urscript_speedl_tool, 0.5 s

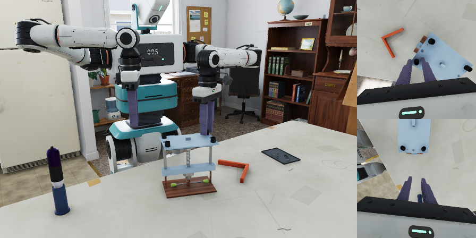R -149 264 848, 0 100 0, 8 0 -100, 30. L 98 337 953, -1 100 0, -58 0 -81, 30. Base. Camera 542, -1 29 96, 100 2 0

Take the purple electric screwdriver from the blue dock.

speedl(in_tool([0.000, 0.000, 0.000, 0.00, 0.00, 0.00]), a=5) # right
rq_move(195) # right
speedl(in_tool([0.000, -0.001, -0.117, 0.00, 0.00, 0.00]), a=5) # left
rq_move(195) # left
set_base([0.000, 0.000, 0.000])
